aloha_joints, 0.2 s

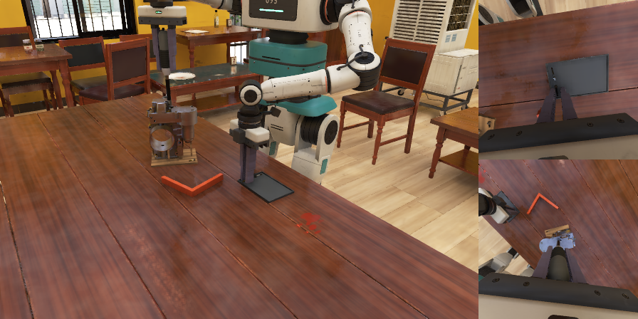R joints 100 19 -87 73 -83 98 25, 534 -91 316, 1 0 -100, 50 -87 0, 30. L joints 57 36 -78 87 -117 79 -142, 481 190 19, 2 -1 -100, 21 98 -1, 14. Torso joints 409. Base. Camera 1214 818 553, -67 -60 -44, -67 74 1
[1.001, 0.630, -1.368, 1.519, -2.034, 1.379, -2.477, 0.11, 1.750, 0.328, -1.524, 1.269, -1.443, 1.710, 0.433, 0.24, 0.409, 0.000, 0.000, 0.000]

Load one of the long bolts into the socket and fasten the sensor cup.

[1.001, 0.630, -1.372, 1.518, -2.041, 1.380, -2.473, 0.10, 1.751, 0.322, -1.523, 1.260, -1.443, 1.712, 0.430, 0.00, 0.408, 0.000, 0.000, 0.000]
